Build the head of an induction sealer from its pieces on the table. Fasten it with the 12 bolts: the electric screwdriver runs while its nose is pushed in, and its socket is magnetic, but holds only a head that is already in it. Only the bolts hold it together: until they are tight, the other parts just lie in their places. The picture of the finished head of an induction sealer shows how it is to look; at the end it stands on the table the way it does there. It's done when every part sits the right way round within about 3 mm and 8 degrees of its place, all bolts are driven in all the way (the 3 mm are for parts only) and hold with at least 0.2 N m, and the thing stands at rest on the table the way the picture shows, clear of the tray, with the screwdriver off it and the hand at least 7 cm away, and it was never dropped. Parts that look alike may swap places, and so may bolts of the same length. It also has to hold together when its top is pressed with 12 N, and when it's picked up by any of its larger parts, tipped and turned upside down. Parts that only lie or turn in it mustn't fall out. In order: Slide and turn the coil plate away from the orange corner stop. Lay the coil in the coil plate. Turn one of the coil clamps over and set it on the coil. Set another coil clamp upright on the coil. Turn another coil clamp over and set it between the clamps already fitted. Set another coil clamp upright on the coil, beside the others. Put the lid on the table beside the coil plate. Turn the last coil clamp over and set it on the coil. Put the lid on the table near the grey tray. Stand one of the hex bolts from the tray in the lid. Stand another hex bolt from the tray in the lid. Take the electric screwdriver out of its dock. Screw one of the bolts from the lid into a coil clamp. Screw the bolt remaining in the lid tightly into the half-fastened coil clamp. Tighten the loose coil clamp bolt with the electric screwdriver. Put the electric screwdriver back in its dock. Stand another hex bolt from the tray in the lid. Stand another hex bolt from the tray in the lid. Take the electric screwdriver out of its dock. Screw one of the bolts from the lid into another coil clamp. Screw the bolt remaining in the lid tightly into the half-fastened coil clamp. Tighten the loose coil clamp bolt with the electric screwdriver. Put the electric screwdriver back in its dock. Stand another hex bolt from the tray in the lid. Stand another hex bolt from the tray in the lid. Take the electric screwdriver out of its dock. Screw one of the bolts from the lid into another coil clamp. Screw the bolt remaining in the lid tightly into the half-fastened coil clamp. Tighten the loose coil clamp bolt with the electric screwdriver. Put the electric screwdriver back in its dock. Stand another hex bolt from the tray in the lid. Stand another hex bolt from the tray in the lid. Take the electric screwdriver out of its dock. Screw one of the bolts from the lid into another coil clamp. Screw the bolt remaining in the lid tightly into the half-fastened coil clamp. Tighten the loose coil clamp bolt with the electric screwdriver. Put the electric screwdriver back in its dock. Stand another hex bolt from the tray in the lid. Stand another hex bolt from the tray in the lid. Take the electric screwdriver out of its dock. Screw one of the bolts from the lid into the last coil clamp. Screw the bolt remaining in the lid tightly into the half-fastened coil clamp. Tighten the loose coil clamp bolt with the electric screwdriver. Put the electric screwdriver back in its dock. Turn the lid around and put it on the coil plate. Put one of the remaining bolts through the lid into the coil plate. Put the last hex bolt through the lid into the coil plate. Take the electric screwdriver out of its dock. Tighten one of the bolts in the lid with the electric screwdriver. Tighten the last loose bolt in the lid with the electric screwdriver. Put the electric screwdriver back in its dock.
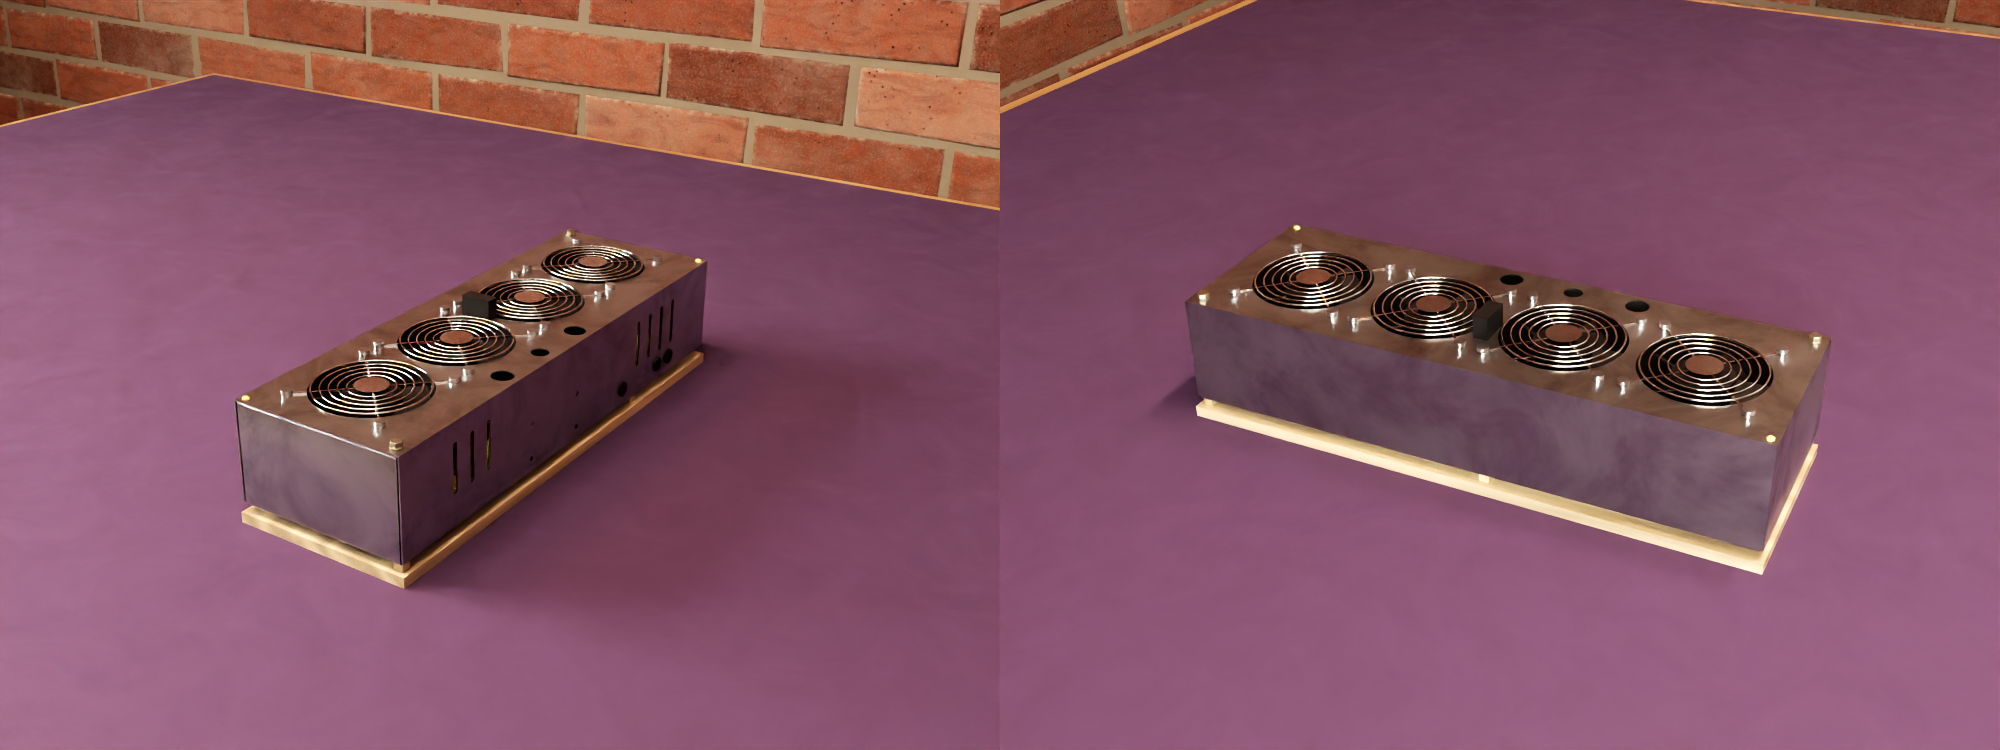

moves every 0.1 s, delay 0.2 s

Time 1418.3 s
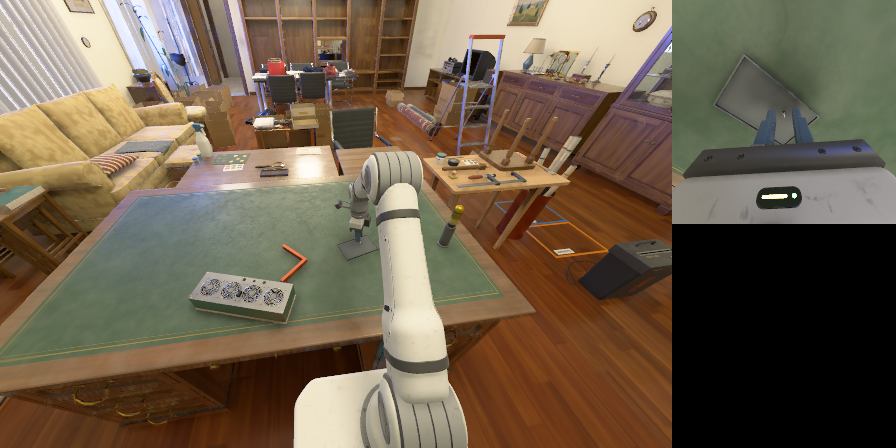C542 R525671416509600499531498595023e529558346

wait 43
R500500500500500500497
R500501499
R500502499
R500504499500499500497
R500506500
R500507500500499500497
R501508500500499500500
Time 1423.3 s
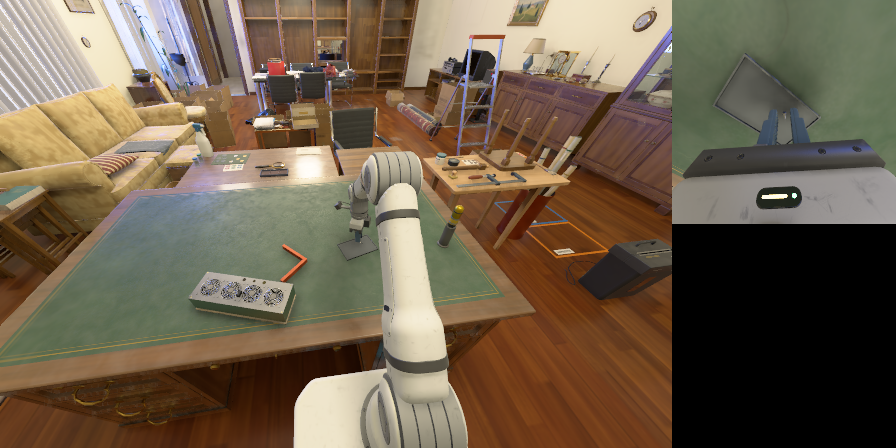C542 R525673415509600499530498595018e528558347

R501508500500499500497
R500507500
R500504500
R500502500
R500501500
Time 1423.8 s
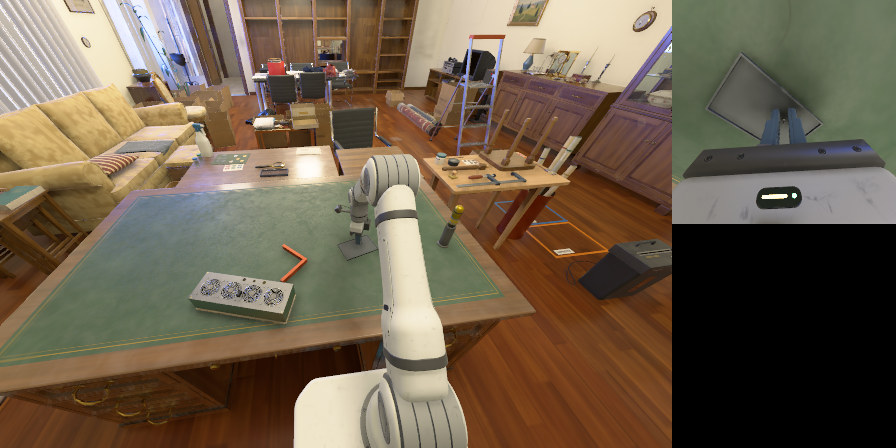C542 R525677415509600499529498596012e528560348

R500500500500500500497
R500500500500500500507
R500500500500500500497
hold
hold
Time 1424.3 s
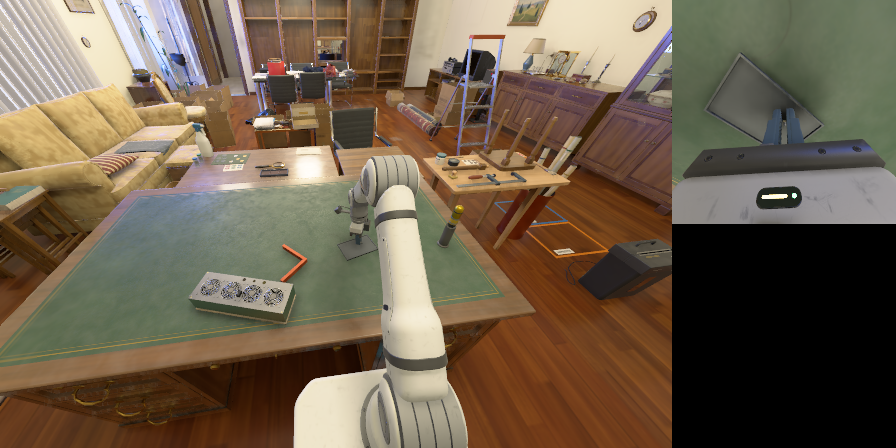C542 R525677415509600499529498596007e528561348

hold
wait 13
R500498500
R500495499
R496491496498498501500
R492488492496495502500
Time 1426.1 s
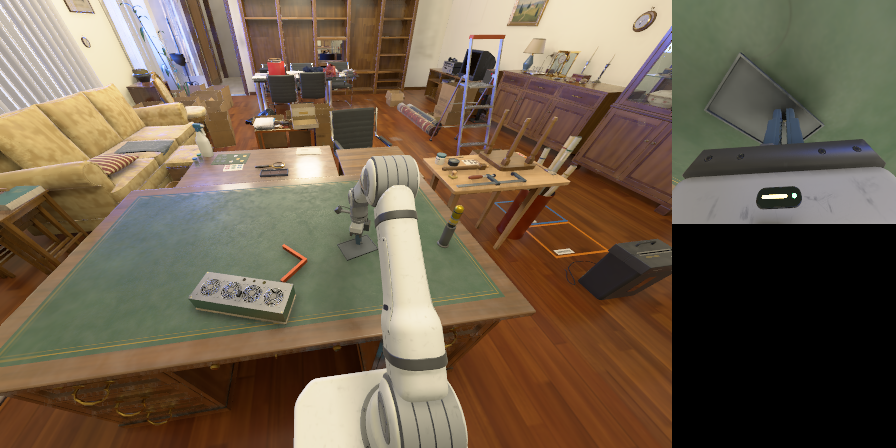C542 R525676415509600499529499596006e528560348

R485487486493491504500
R477486479489486507500
R471487473485482511500
R466489469483479514500
R464490468484478517500
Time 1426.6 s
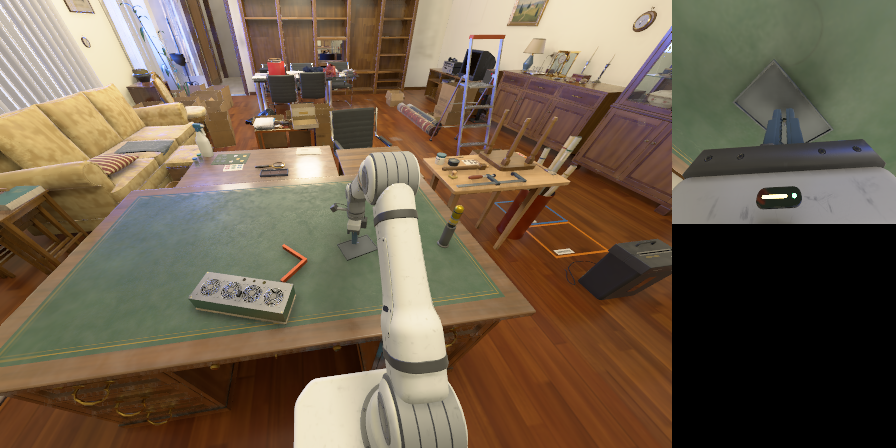C542 R519670409504599489515510598006e527557346

R464490469484478519500
R466490469485479520500
R467490470485480522500
R468489470486480523500
R469488472487481524500
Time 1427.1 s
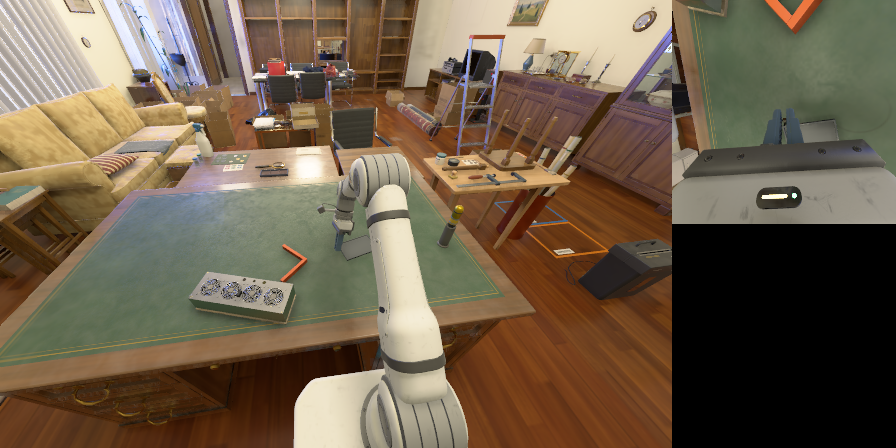C542 R501663392483588457465536587006e522560347

R470488472487483525500
R470490473487484526500
R470490474488485527500
R471490474488487528500
R474490476489489526500
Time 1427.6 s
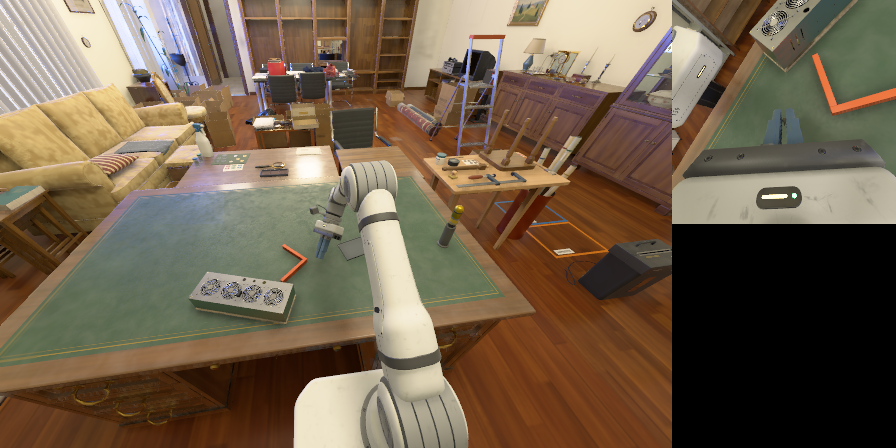C542 R486658378467563430424527560006e517567351

R479490480491491523500
R484492484493494518500
R489494489495496513500
R494497495497498507500
hold
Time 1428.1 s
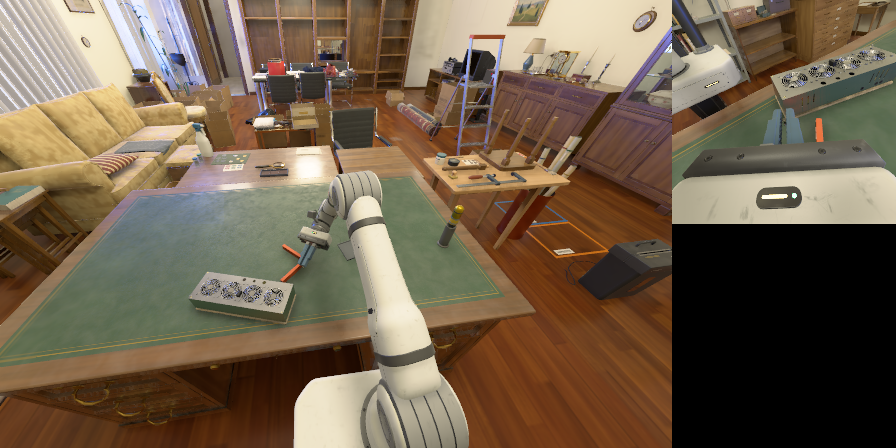C542 R475655369460537416410501543006e512572353

hold
R500499499500500500500
hold
R500500500
hold
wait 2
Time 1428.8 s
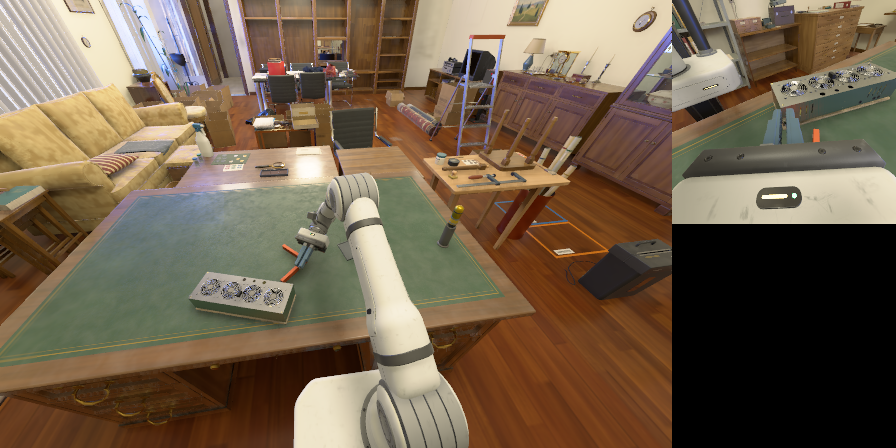C542 R474654367460532414409497541006e511574353

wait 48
R500500499
R499500496
R497500491
R494501485
R492501480
R491501478
R492501479
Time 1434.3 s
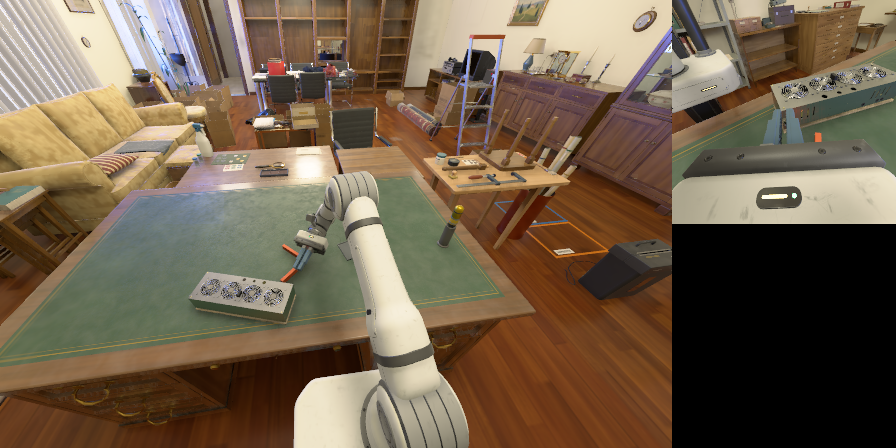C542 R472655363460532414409497541006e509571351

R494503483
R495503488
R497502493
R499501496
hold
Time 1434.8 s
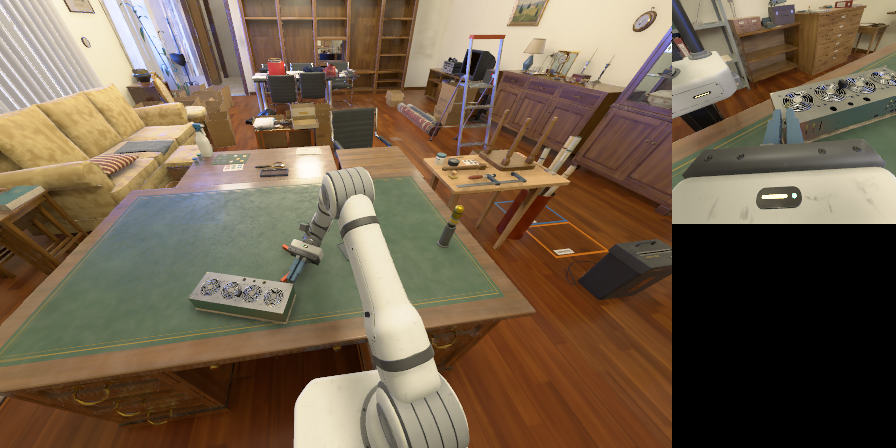C542 R468656354460532414409497541006e507568348

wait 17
R499500500
R498500500
R499501500
hold
R500501500
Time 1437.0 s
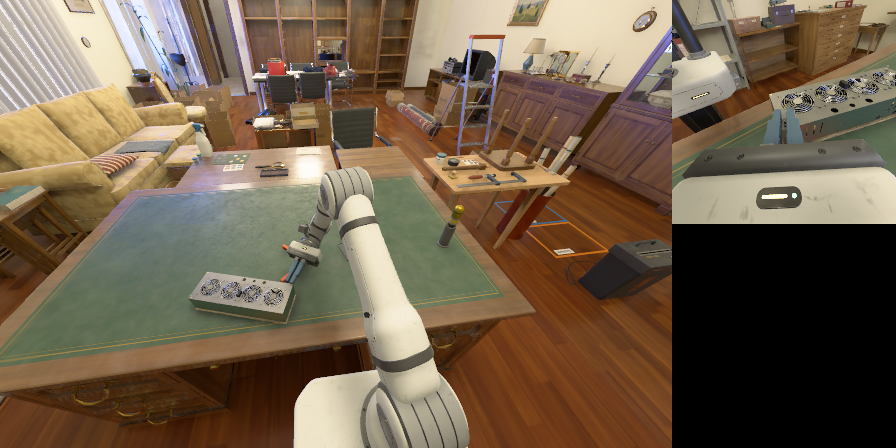C542 R468656353460532414409497541006e507568348

hold
hold
R500501500
hold
R500501500
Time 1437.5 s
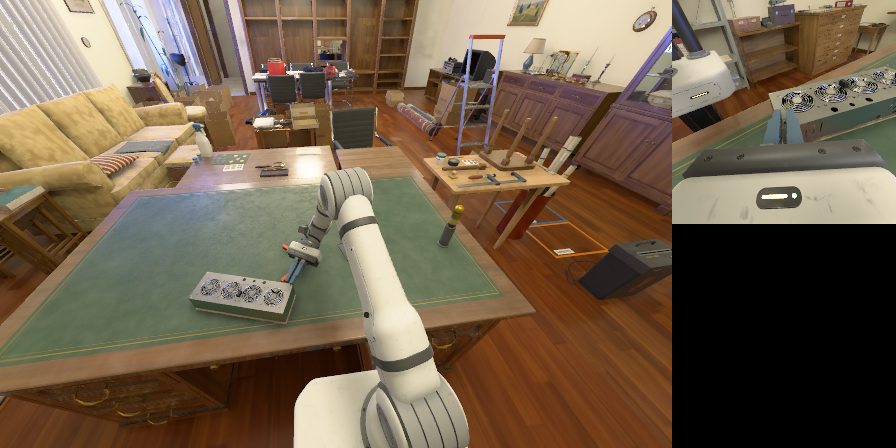C542 R468657353460532414409497541006e507568348

hold
R500501499
hold
R500500500
hold
hold
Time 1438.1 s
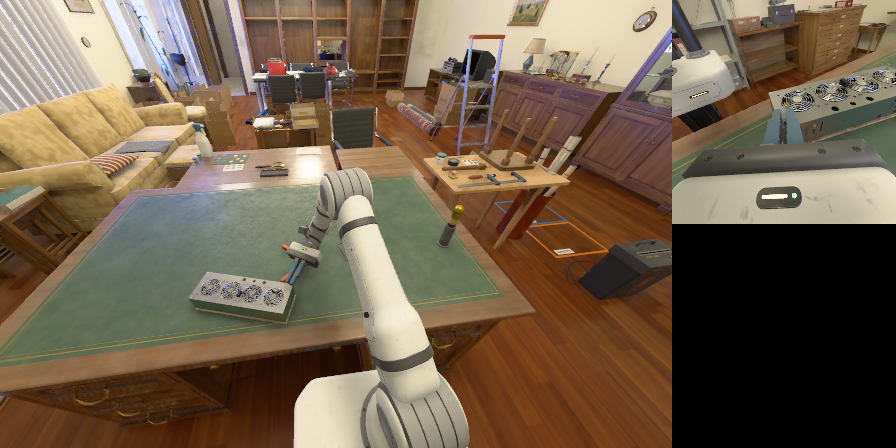C542 R468657353460532414409497542006e506568349

hold
hold
hold
hold
hold
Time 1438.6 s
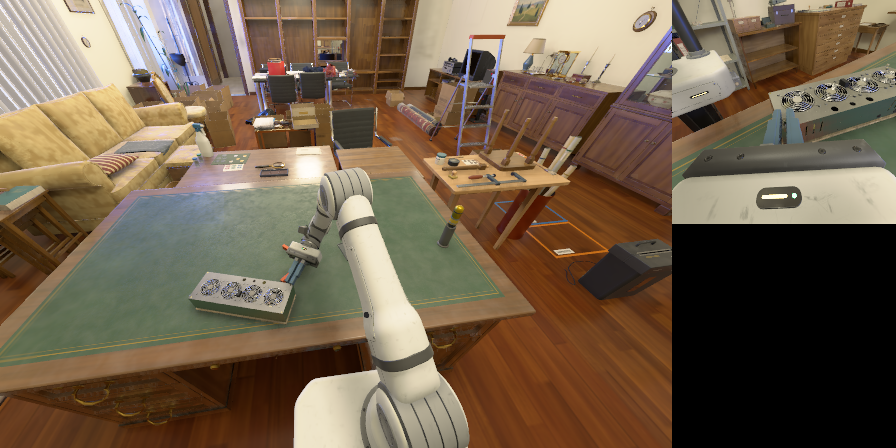C542 R468657353460532414409497541006e506568349

hold
hold
R500499500
R500497500
R500497499
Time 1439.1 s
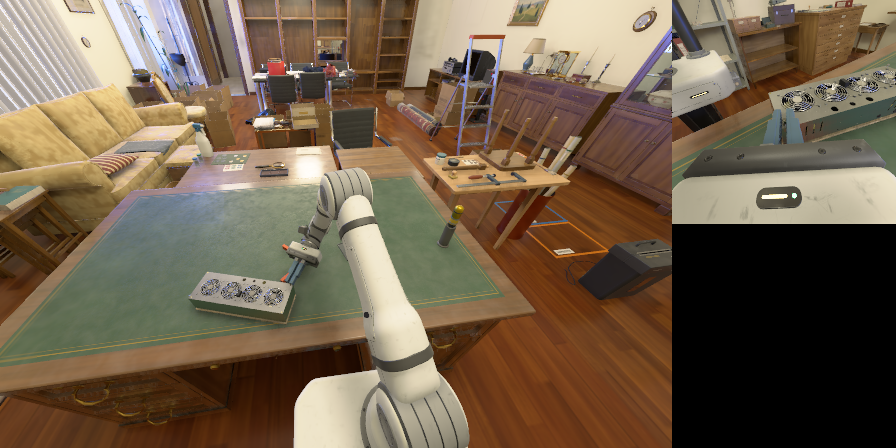C542 R468657353460532414409497541006e506568349

hold
R500501499
R500502499
R500503499
hold
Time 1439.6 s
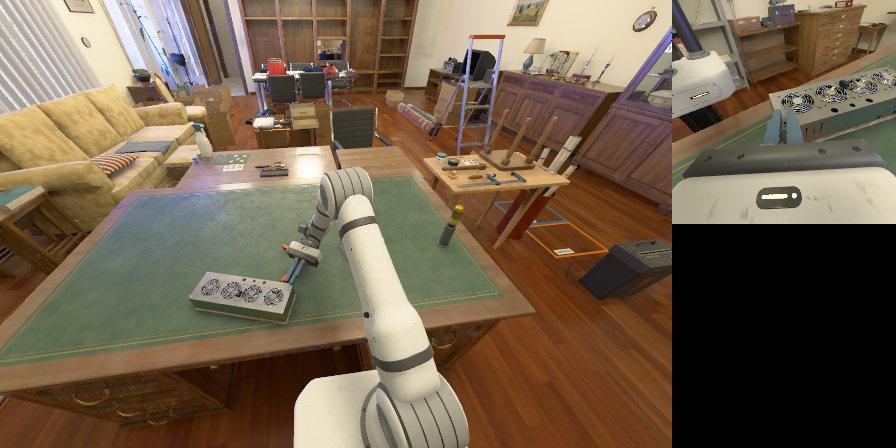C542 R468657353460532414409497542006e507568348

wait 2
R500500500
R500501500
hold
R500501500
R500501500
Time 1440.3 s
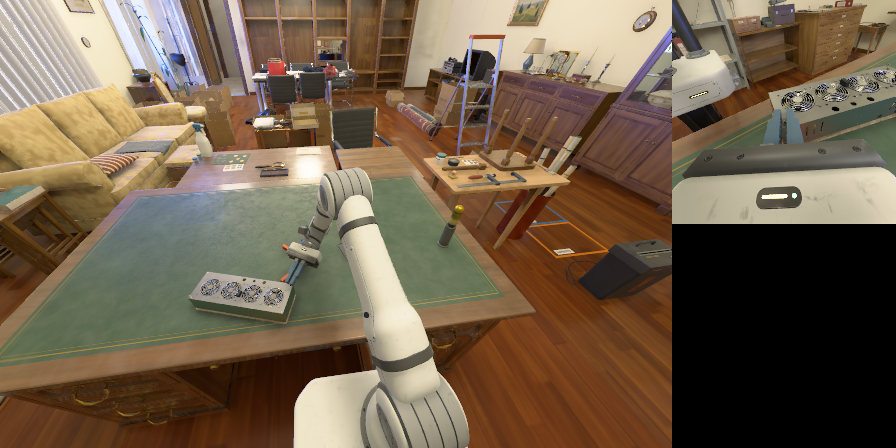C542 R468658353460532414409497541006e506568349

R500502500
hold
R501501500
hold
hold
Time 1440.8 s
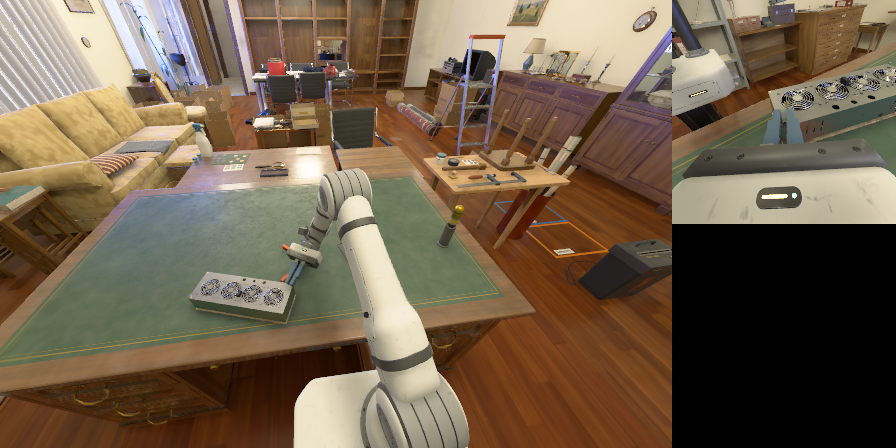C542 R468658353460532414409497541006e506569349

R500501500
hold
R500500500
hold
hold
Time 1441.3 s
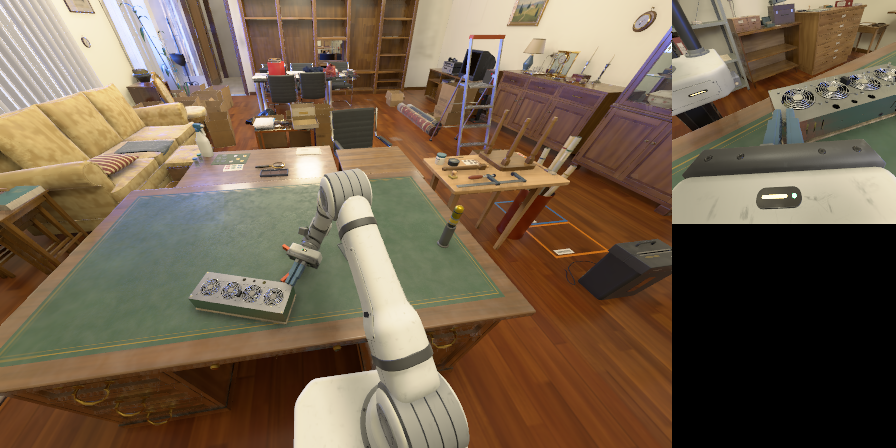C542 R468659353460532414409497542006e506569349

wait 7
R500501500
R499501500
hold
R499501499
hold
R500501498
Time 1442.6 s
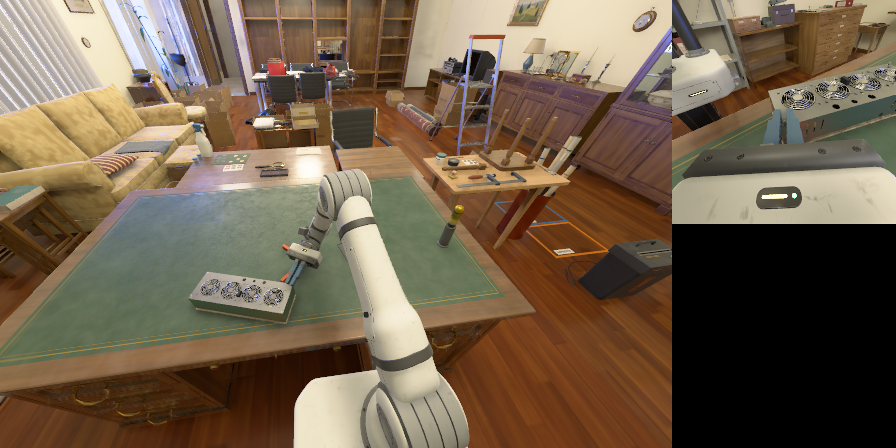C542 R468659353460532414409497541006e506569349

hold
R501501499
hold
R501501500
hold
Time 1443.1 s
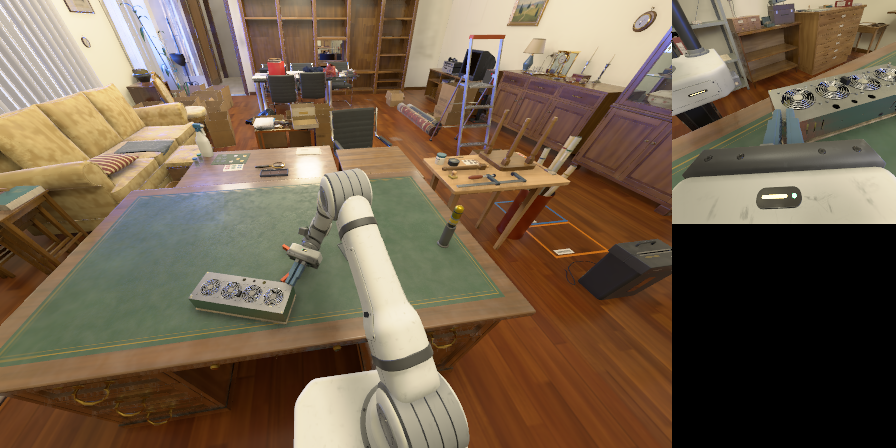C542 R468659353460532414409497542006e506569349

R500501501
hold
R499501501
hold
R499501500
R499501499
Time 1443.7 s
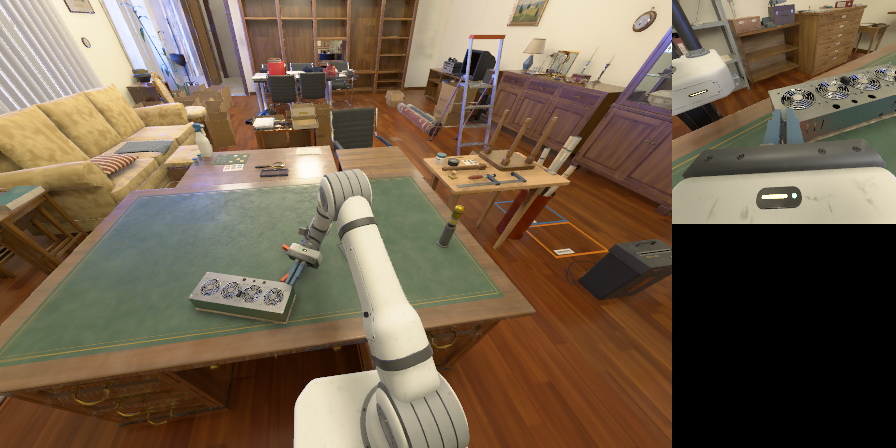C542 R468659353460532414409497541006e506570349

hold
R500501498
hold
R501502498
R501501499
hold
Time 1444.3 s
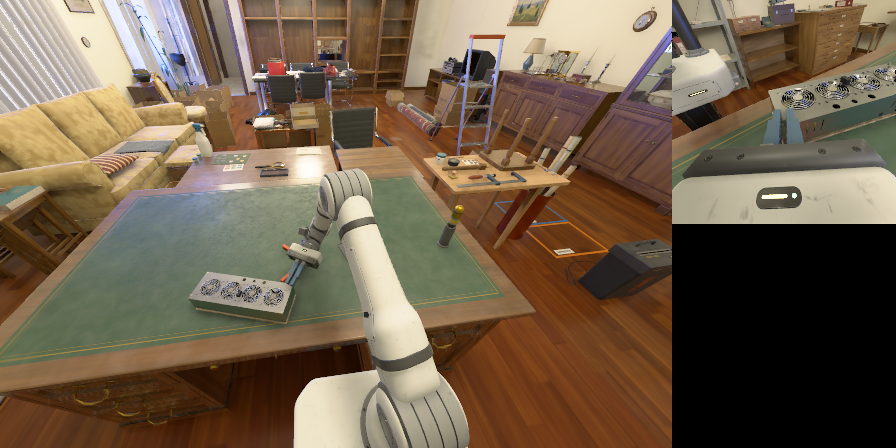C542 R468659353460532414409497542006e506569349

R500501500
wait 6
R500501500500500500513
hold
hold
hold
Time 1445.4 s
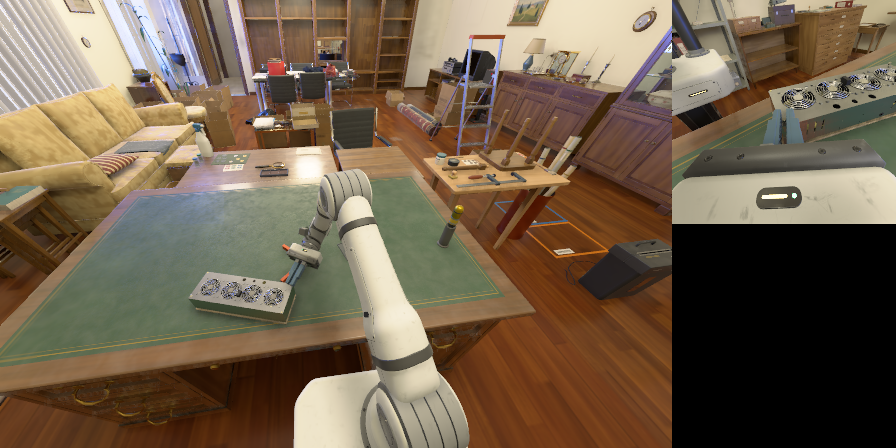C542 R468659353460532414409497541007e506570349

hold
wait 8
R500498501
R502496503
R504494508
R506493512
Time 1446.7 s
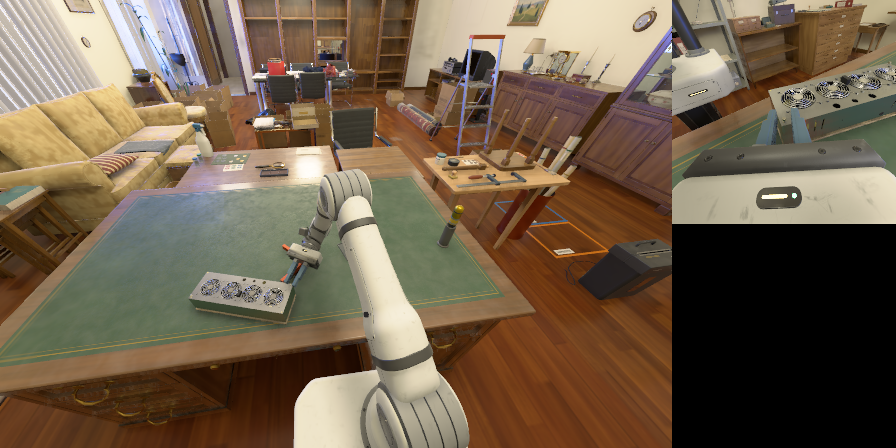C542 R468659353460532414409497541019e506570349

R507494515
R508495515500500500521
R506497512
R504499509
hold
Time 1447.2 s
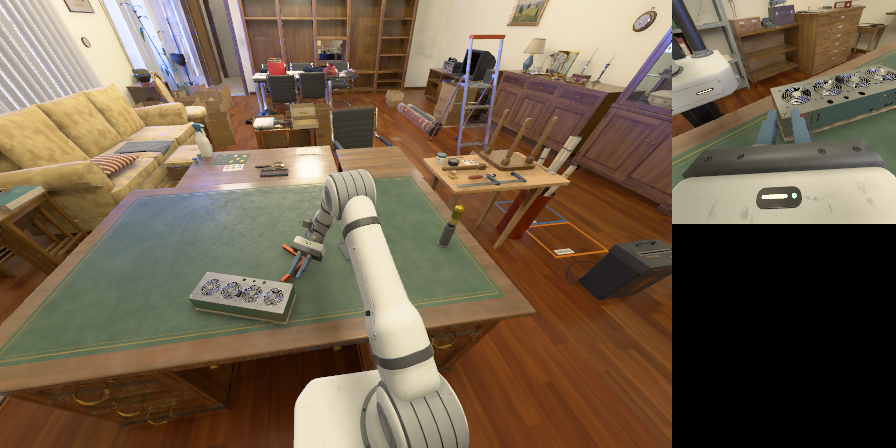C542 R471655360460532414409497541024e509571351

hold
hold
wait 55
R501497500
R503493501501500500500
R508488503503501500500
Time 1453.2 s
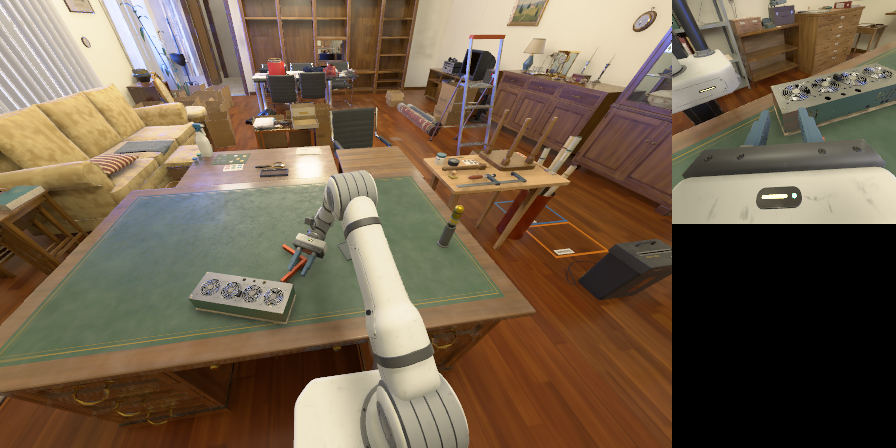C542 R472655362460532414409497541040e510571351

R515483506504502500500
R525481511506503501500
R533481514509504501520
R540483516510504500500
R544485517511504499500
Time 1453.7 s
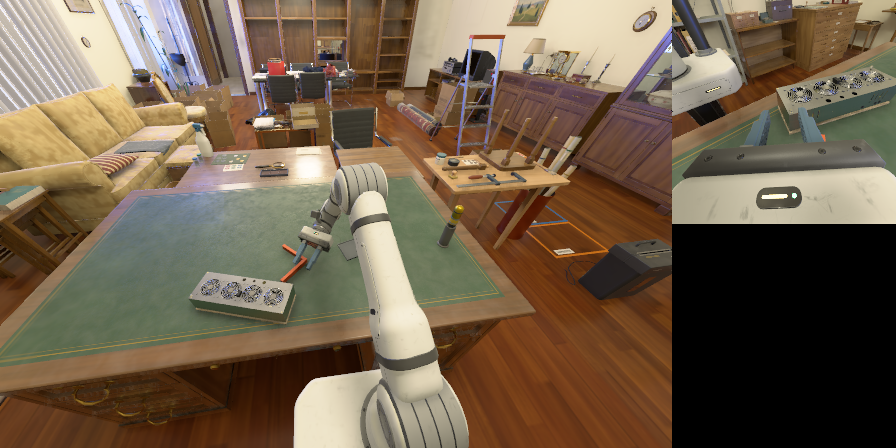C542 R479649365457537418410493544040e516565349

R545487518511504499500
R546489518512504499500
R546491519512504498500
R547492519512504497500
R547493518512503497500
